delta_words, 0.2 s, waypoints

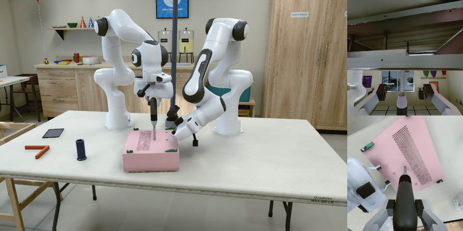R -100 333 1289, 0 100 0, -87 0 50, 33. L -7 485 1267, -81 58 12, -15 0 -99, 60. Camera 617, 0 29 96, 100 1 0

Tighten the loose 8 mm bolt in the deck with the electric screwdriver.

R down 3 tipaway 0 close 33 L up 1 tipaway 0
